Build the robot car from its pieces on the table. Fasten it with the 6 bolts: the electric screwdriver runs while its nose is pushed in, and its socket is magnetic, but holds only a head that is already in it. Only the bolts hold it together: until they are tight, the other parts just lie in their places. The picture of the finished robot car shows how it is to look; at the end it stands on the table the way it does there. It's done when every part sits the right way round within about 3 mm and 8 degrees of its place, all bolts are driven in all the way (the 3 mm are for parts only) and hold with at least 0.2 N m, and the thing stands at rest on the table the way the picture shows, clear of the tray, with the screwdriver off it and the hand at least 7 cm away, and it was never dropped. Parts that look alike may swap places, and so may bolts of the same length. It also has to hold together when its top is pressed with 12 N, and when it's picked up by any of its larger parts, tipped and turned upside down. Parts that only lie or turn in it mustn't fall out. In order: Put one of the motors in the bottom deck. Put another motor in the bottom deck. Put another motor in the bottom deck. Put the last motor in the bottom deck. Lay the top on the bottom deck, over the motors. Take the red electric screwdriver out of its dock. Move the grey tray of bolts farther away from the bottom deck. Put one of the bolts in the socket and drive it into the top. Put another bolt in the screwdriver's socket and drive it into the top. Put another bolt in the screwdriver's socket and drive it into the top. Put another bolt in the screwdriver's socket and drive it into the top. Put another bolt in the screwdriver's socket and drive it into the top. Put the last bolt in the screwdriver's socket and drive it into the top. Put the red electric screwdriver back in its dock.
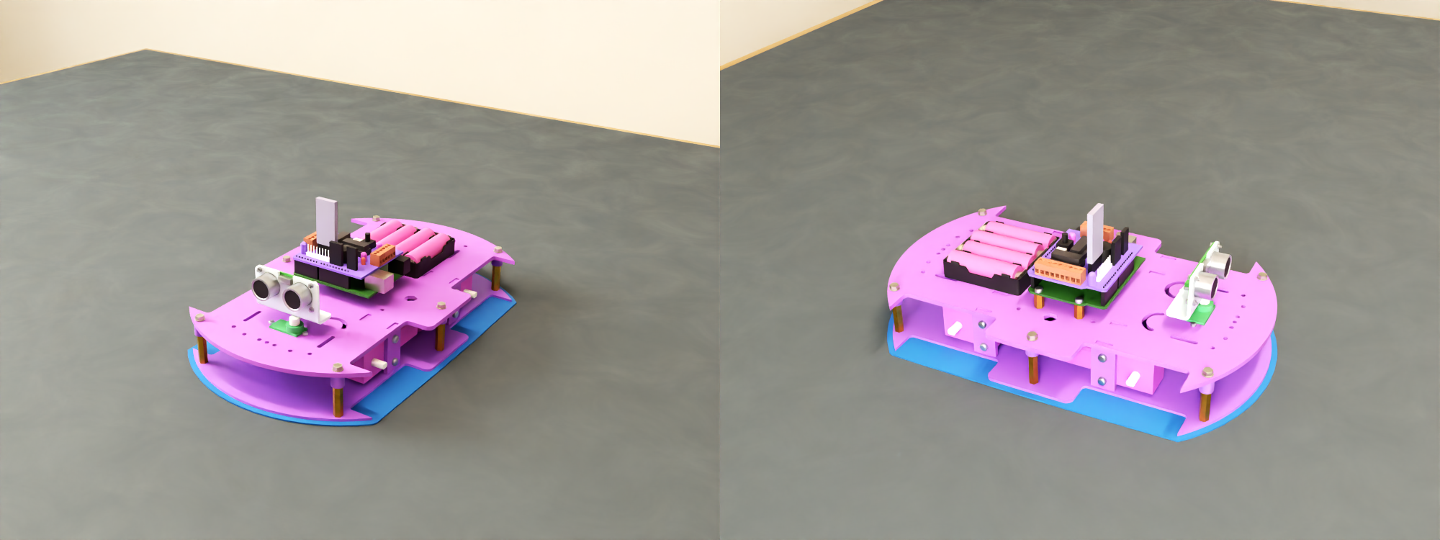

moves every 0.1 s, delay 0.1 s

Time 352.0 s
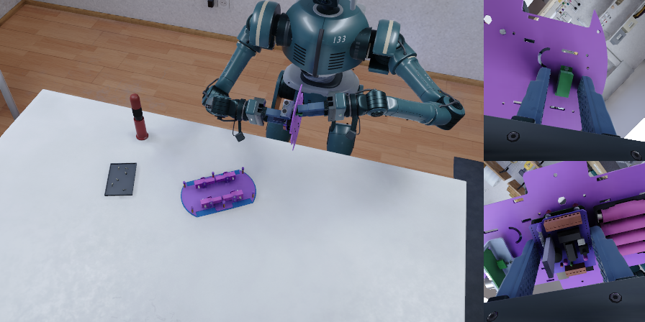C548 R540760536595502468514587547053e478805609 L546743526401517503484414451031e663765546

L513499500500500500540
L522498500500500500540
L527497499500500500540
L525496500500500500540
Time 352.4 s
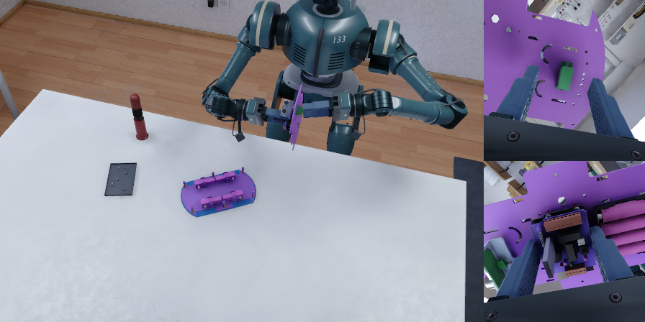C548 R540760536595502468514587547053e478805609 L551743525401517503484414451058e667765548

L519497501500500500540
L512497501500500500535
hold
hold
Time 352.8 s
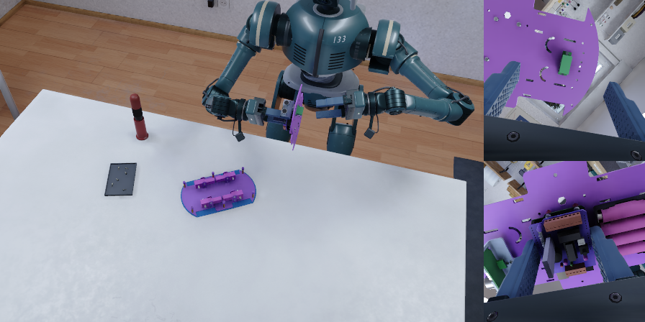C548 R540760537595502468514587547053e478805609 L559741525401517503484414451094e673766552

hold
L500500500
hold
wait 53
R495499501
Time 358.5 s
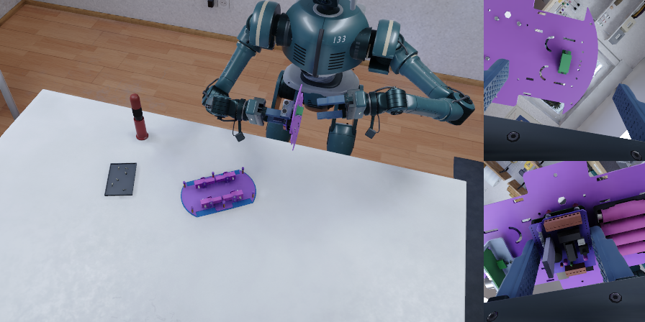C548 R540760536595502468514587547053e478805609 L559741525401517503484414451110e673766552

R483500504500500500500
R471503506499499503500
R466508506498496508500
R469513504496493512500
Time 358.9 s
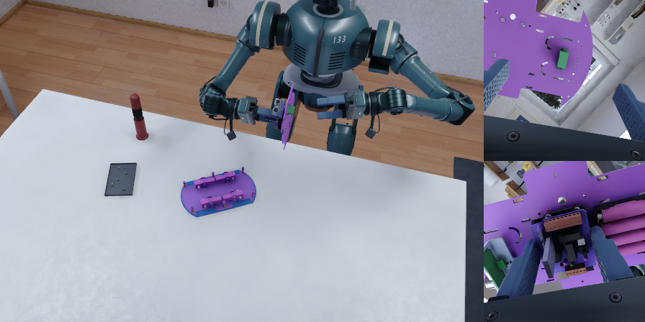C548 R532761538595505469510588547053e475804611 L559741525401517503484414451110e673766552

R477517500496492514500
R484519498496491516500 L499502500503500499500
R486519497495491516500 L496506499510498497500
R485518497495491516500 L493512498518497495500e498491497
